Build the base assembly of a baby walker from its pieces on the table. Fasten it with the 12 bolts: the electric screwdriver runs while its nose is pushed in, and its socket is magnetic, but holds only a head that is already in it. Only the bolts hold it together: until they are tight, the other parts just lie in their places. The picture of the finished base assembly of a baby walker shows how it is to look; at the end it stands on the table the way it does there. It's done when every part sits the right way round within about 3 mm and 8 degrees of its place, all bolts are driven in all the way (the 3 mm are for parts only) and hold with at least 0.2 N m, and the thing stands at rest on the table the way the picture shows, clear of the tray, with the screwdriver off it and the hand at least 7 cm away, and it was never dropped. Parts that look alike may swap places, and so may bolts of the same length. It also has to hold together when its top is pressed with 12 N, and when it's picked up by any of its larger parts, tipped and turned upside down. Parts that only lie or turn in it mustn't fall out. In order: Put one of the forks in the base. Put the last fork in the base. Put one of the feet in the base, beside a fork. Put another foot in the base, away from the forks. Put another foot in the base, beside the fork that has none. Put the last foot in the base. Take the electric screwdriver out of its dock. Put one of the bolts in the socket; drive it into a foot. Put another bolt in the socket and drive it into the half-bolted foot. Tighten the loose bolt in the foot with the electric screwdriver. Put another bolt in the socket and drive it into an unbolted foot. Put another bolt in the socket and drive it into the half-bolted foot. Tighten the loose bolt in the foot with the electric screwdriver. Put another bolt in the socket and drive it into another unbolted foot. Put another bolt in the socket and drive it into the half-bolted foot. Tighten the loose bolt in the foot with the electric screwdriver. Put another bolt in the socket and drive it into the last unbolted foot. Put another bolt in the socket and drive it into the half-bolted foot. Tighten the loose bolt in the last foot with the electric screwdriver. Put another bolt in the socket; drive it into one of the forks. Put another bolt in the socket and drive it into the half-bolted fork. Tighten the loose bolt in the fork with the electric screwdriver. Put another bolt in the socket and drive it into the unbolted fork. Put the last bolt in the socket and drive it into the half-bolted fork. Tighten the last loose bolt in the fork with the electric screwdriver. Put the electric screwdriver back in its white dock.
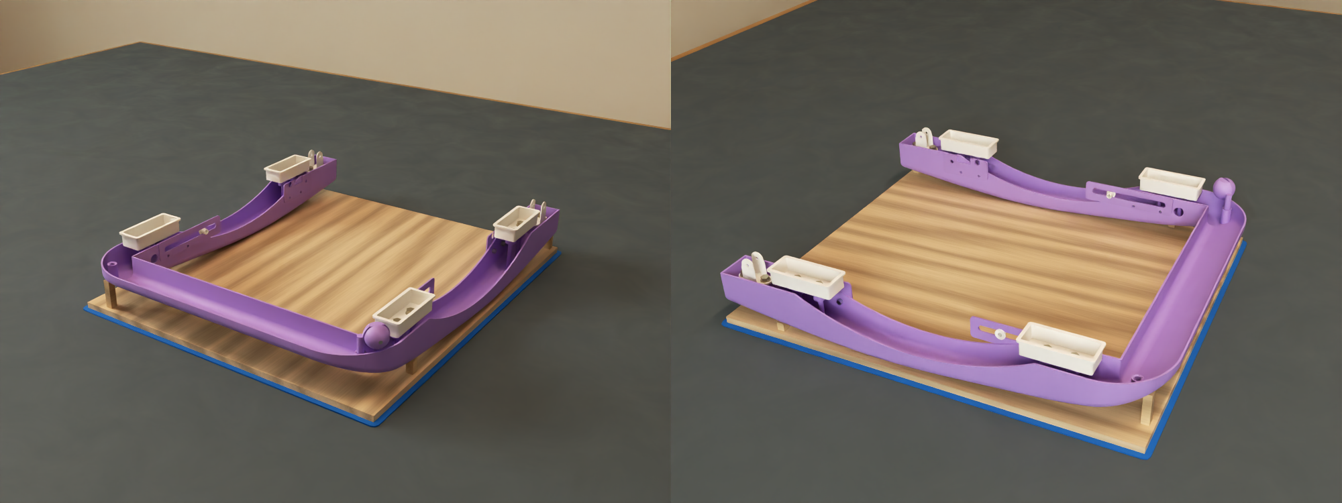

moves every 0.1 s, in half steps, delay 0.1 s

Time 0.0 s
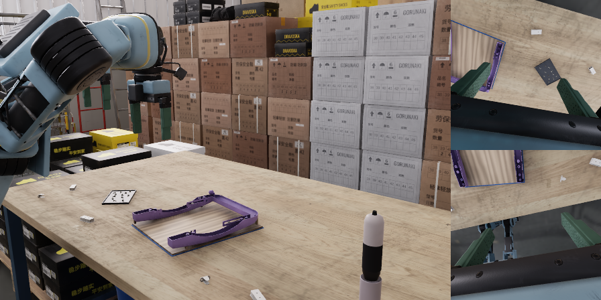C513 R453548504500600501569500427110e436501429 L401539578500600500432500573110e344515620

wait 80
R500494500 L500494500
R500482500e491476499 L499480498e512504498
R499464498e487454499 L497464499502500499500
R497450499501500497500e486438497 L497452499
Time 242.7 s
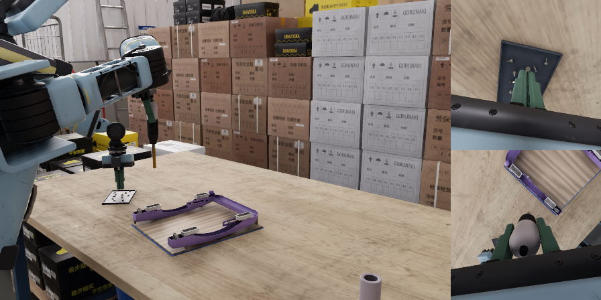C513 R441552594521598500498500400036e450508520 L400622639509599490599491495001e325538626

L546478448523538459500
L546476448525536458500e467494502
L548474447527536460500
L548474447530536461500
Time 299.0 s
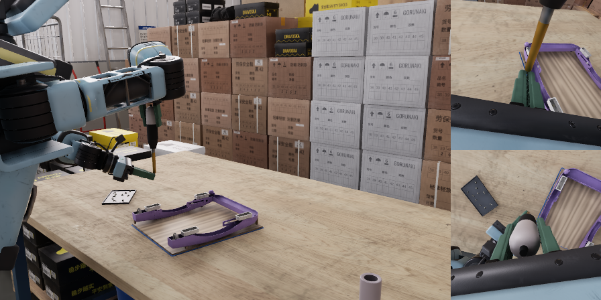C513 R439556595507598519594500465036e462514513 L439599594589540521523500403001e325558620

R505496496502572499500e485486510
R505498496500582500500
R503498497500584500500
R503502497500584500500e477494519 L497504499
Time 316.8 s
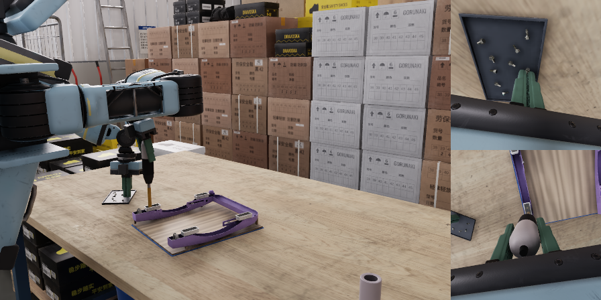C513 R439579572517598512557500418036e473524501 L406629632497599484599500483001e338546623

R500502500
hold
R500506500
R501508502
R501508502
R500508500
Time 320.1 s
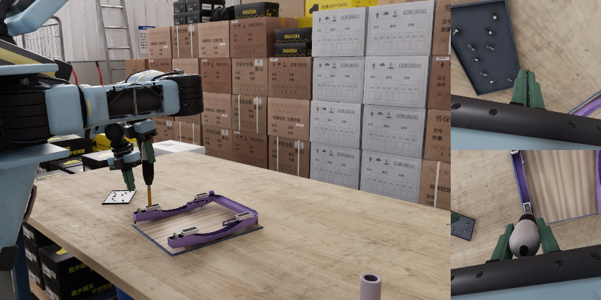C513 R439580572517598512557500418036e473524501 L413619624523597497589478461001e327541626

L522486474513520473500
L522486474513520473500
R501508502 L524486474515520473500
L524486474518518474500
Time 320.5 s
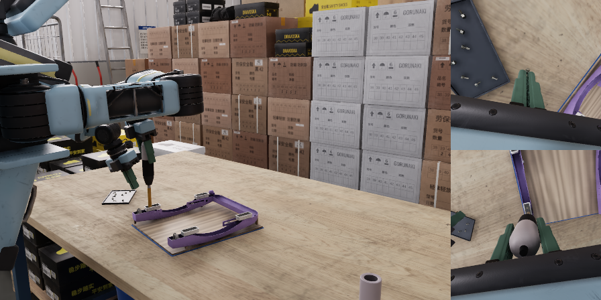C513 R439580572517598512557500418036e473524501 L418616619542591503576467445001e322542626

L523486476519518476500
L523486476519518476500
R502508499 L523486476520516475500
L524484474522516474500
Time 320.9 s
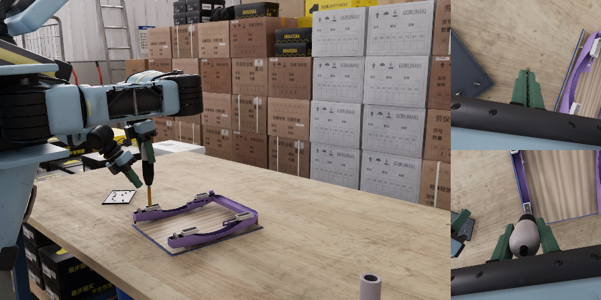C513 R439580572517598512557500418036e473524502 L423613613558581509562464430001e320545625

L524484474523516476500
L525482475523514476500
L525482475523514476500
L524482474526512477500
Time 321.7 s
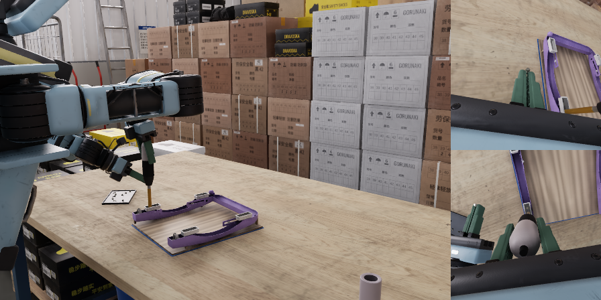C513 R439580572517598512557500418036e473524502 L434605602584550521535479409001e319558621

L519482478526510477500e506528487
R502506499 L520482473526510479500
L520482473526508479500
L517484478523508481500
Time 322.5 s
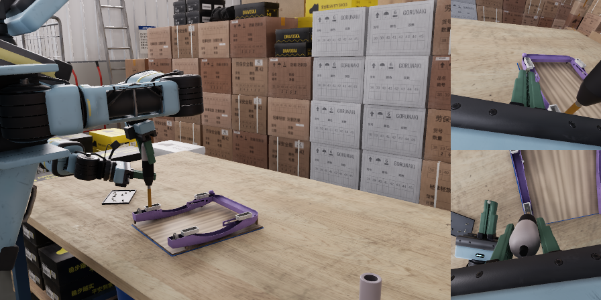C513 R439580572517598512557500418036e473524502 L440599594595523522523500403001e321567616

R502498499 L500500500
hold
R501500502
hold
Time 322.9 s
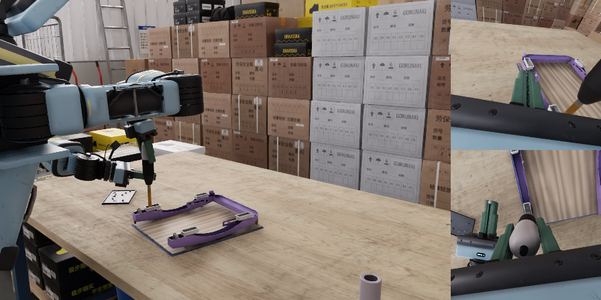C513 R439580572517598512557500418036e473524501 L440599594595523522523500403001e321567616

hold
hold
hold
hold
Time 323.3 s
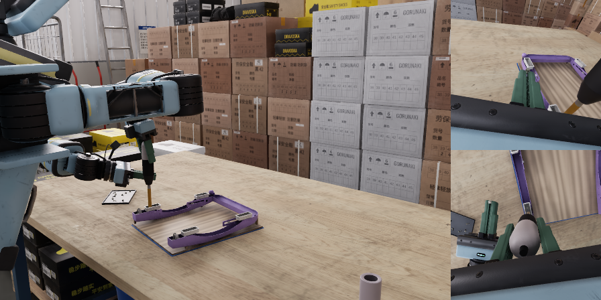C513 R439580572517598512557500418036e473524502 L440599594595523522523500403001e321567616

R503494501
R505484502
R511478506
R518484513
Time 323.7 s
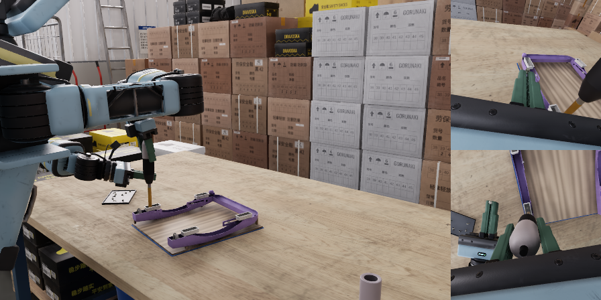C513 R441577573517598512557500418036e473523501 L440599594595523522523500403001e321567616

R515498511
R507506506
R501508502
R500506500
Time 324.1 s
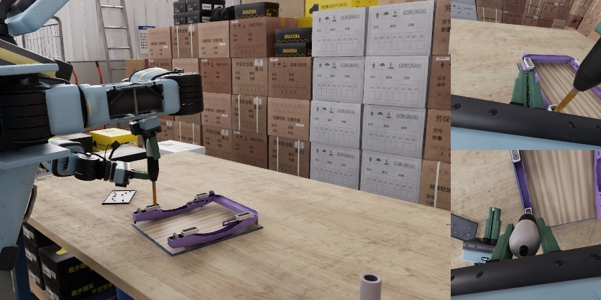C513 R443578574517598512557500418036e473523502 L440599594595523522523500403001e321567616

hold
hold
hold
hold
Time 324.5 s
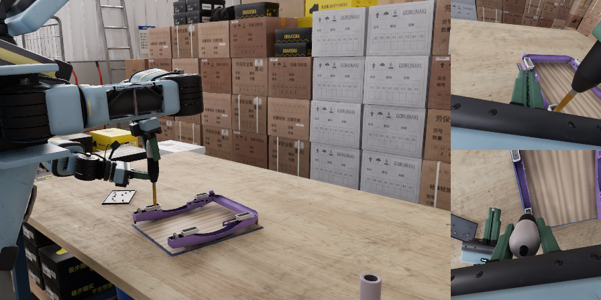C513 R443579574517598512557500418036e473523502 L440599594595523522523500403001e321567616

hold
hold
hold
R501500497
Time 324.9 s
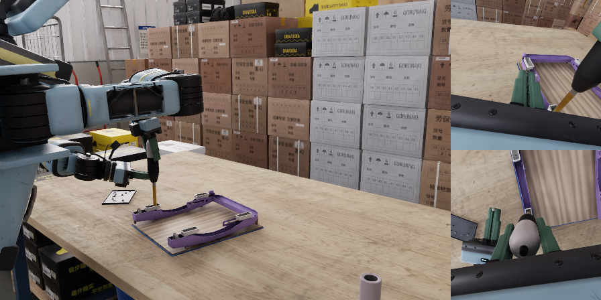C513 R443579574517598512557500418036e473523502 L440599594595523522523500403001e321567616

hold
R501500497
hold
R502500499
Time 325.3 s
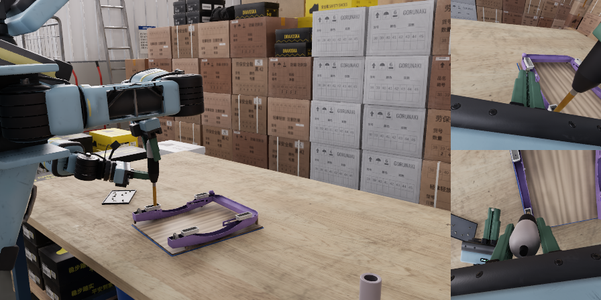C513 R443579574517598513557501418036e474524501 L440599594595523522523500403001e321567616

R501500502
hold
hold
R500500500
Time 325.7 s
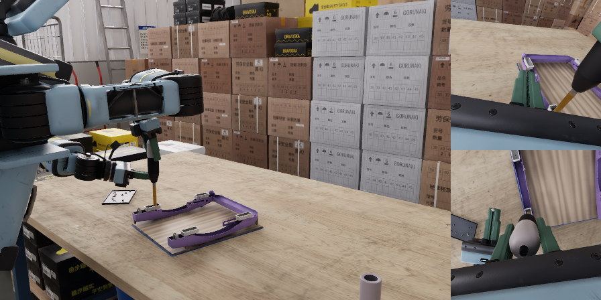C513 R443579574517598512557501418036e473524501 L440599594595523522523500403001e321567616

hold
hold
hold
hold
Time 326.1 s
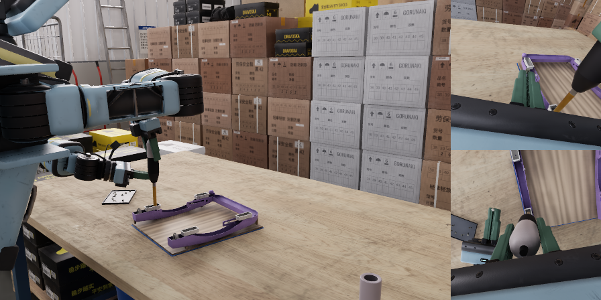C513 R443579574517598512557501418036e473524501 L440599594595523522523500403001e321567616

R500502500
R500504500
R500508500
R501510502
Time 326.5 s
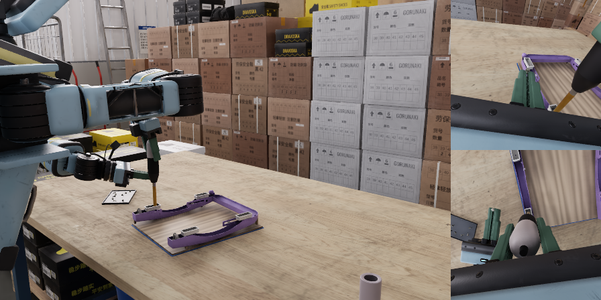C513 R443579574517598512557500418036e473524501 L440599594595523522523500403001e321567616

R501510502
hold
R500508500
R500508500
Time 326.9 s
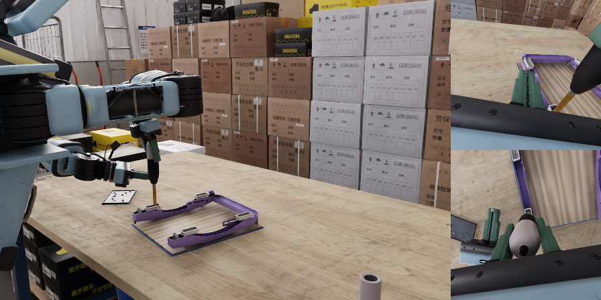C513 R443580574517598512557500418036e473524502 L440599594595523522523500403001e321567616

hold
hold
hold
hold
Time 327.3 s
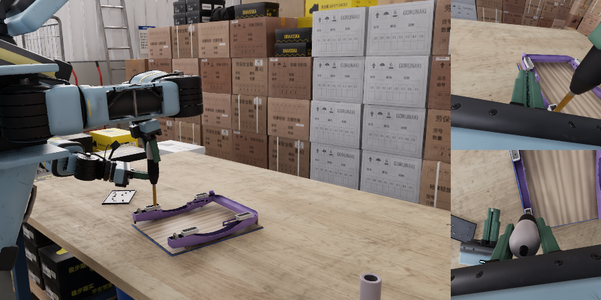C513 R443580574517598512557500418036e473524502 L440599594595523522523500403001e321567616

hold
R500508500
hold
R502508499
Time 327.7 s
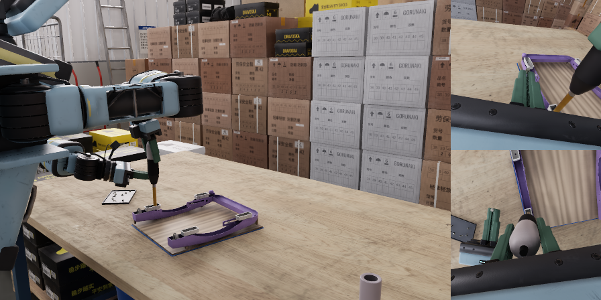C513 R443580574517598512557500418036e473524502 L440599594595523522523500403001e321567616

hold
hold
hold
hold
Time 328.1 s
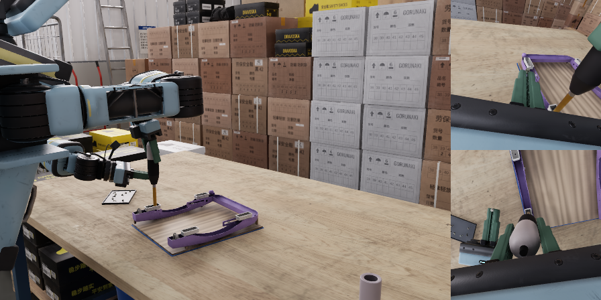C513 R443580574517598512557500418036e473525501 L440599594595523522523500403001e321567616

hold
hold
R501508502
hold
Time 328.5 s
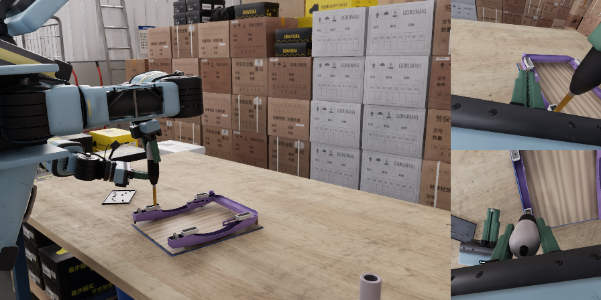C513 R443580574517598512557500418036e473525502 L440599594595523522523500403001e321567616

hold
R502508499
hold
hold
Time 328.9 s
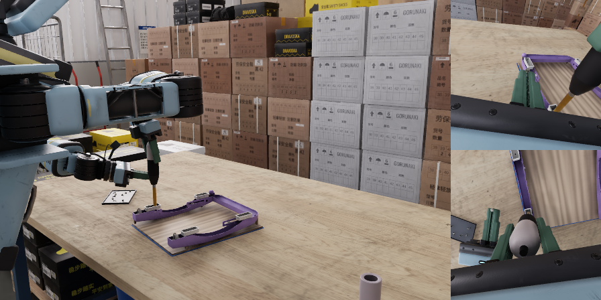C513 R443580574517598512557500418036e473525502 L440599594595523522523500403001e321567616

hold
hold
R503504501
R503498501
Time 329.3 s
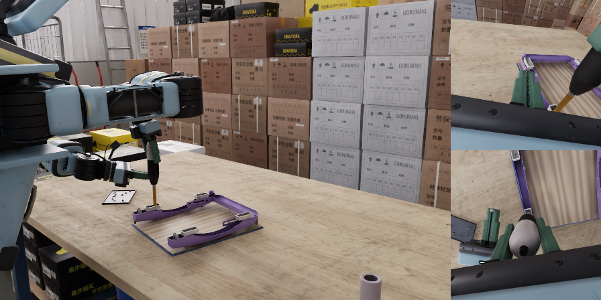C513 R443580574517598512557500418036e473525502 L440599594595523522523500403001e321567616

R501496502
R501498502
hold
hold
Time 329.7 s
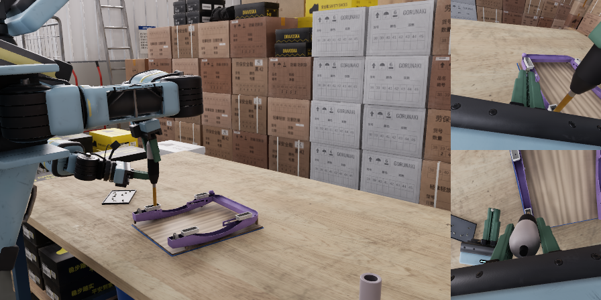C513 R443580575517598512557500418036e473524502 L440599594595523522523500403001e321567616

hold
hold
hold
hold
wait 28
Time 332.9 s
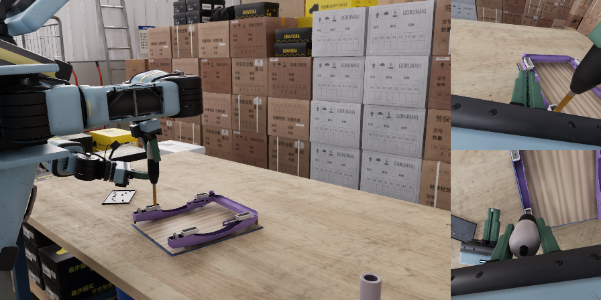C513 R443580575517598512557500418036e473524502 L440599594595523522523500403001e321567616

hold
hold
hold
hold
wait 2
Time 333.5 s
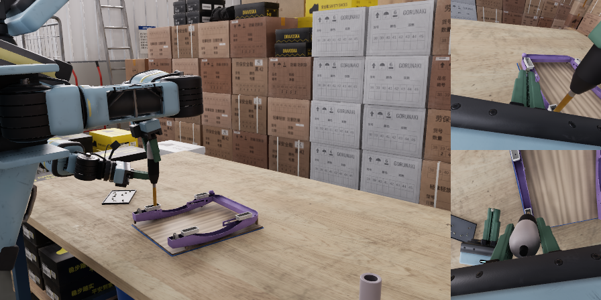C513 R443580575517598512557500418036e473524502 L440599594595523522523500403001e321567616

hold
R502494499
R502486499
R501468502e498478501
R500450504501498497500
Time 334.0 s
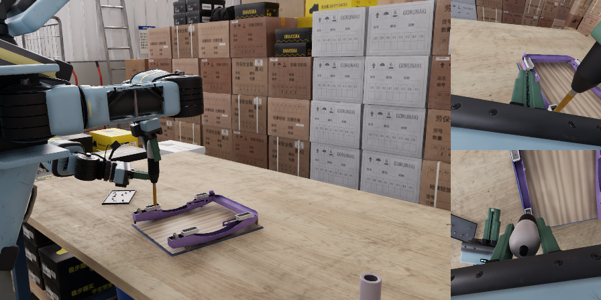C513 R443577575517598512557500418036e473523501 L440599594595523522523500403001e321567616

R496440519500484500500
R495434543500464500500
R494428558500450500500
R492428563500446500500
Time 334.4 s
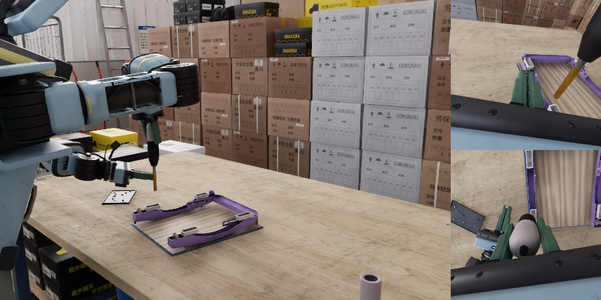C513 R442563583514598516574500433036e469516505 L440599594595523522523500403001e321567616

R491434561500448500500e465468533
R491440555502450499500
R494464541502462499500
R498494522502480499500
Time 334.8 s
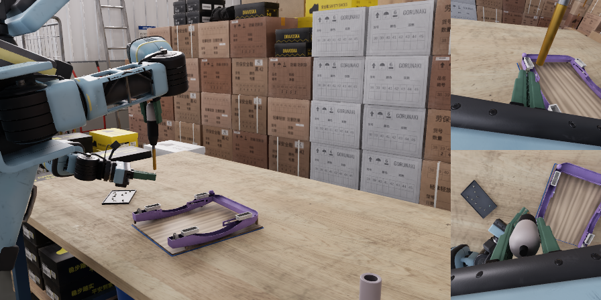C513 R440551594507598520593500463036e462511512 L440599594595523522523500403001e321567616

R499512509500492500500
hold
hold
hold
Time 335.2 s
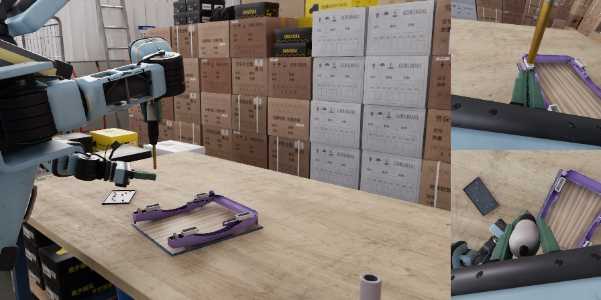C513 R440553595507598520594500466036e462512512 L440599594595523522523500403001e322567616

hold
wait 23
R502504499
R504510499
R502512499
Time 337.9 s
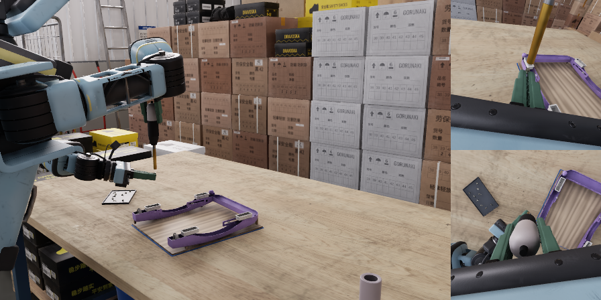C513 R441554595507598520594500466036e462513512 L440599594595523522523500403001e321567616

R498508501
R498504501
R500504500 L500498500
hold
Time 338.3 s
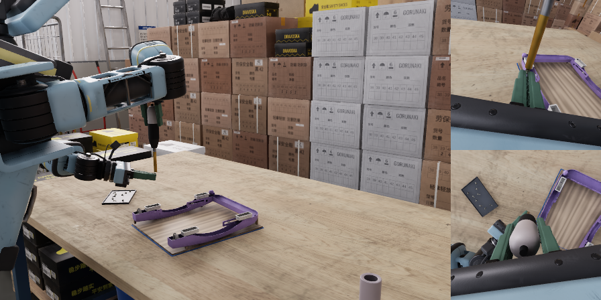C513 R440556595507598520594500466036e462514512 L440599594595523522523500403001e321567616

R499502498
R497502499
R496502500
R495500498
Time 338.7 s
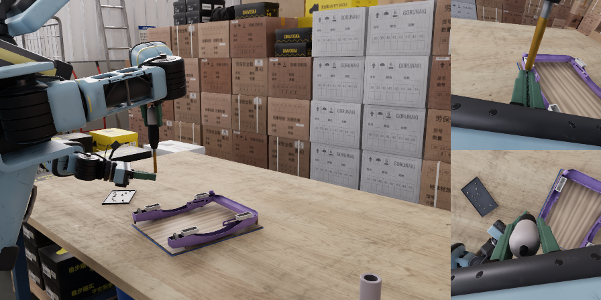C513 R440556595507598520594501466036e462514512 L440599594595523522523500403001e322567617

hold
R496500500
R496500500 L500498500500500500500
L500498500498500507500
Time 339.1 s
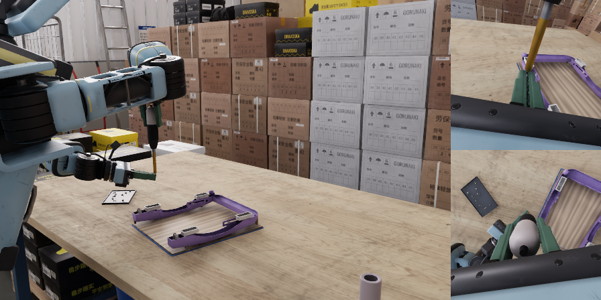C513 R440556595508598520594500466036e462514513 L440599594595524522523500403001e321567617

R500500500 L500498500496500517500
L497498499495500521500
R502500499 L496500500497500520500
L497500499499502513500
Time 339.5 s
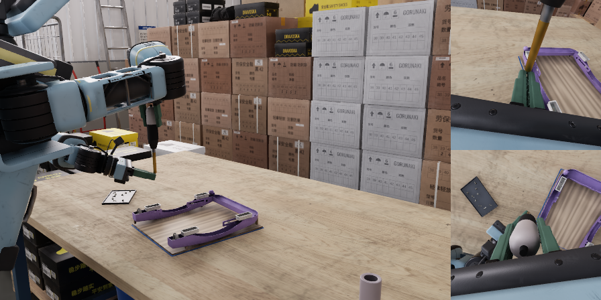C513 R440556595507598520594500466036e462514512 L439599594590538521523500403001e325561620

hold
hold
hold
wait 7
R500500500500504500500
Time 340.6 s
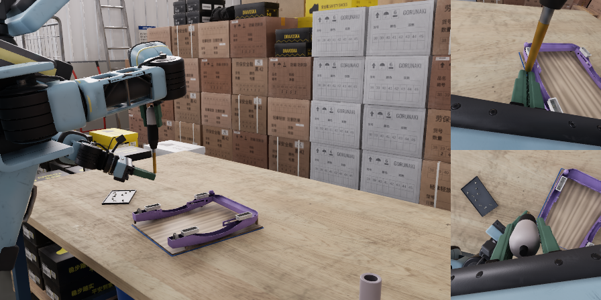C513 R440556595507598520594500466036e462514512 L439599594590540520522500402001e325560620

R502500499500530500500
R504500499500562500500e485486510
R504498499500580500500
R501498497500584500500
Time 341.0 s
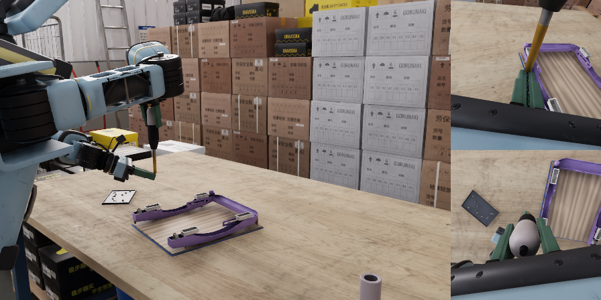C513 R441556595514598516574500433036e459512514 L439598594590539521522500402001e325559620

R500500496500584500500
R500496496500582500500e476490520
R502496495500582500500
R500496496502580499500
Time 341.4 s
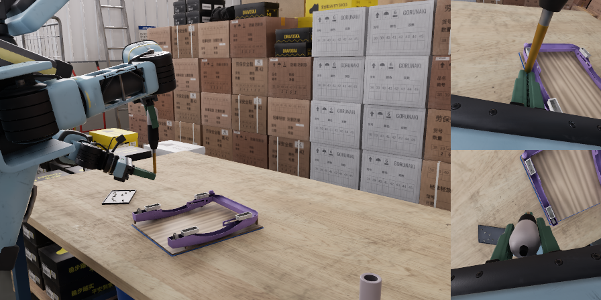C513 R441557594520598504521500402036e454512519 L439600593590540520522500402001e325560620

R501492497502552499500
R499502498
hold
hold
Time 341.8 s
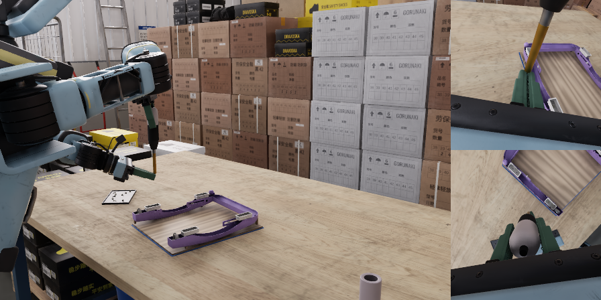C513 R441557594520598500498500400036e452512520 L439599594590539521522500402001e325560620

R500498500500500500500
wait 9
L500500500500500500514
L500502500500500500507
R499498498
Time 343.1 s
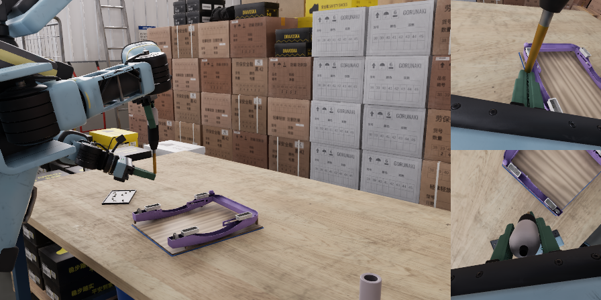C513 R441557594520598500498500400036e452512520 L439599594590539520522500402010e325560620

hold
hold
R498496501
hold
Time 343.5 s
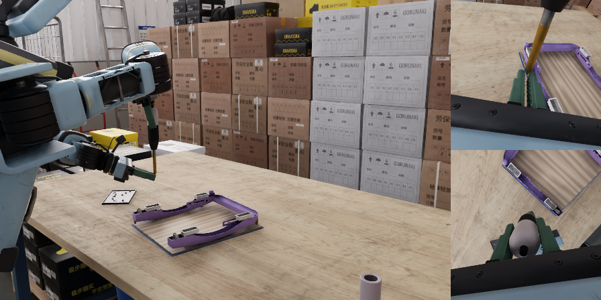C513 R441557593520598500498500400036e452512520 L439599594590539520522500402006e325560620

R498492501
R499488498
R501484497
R502480495
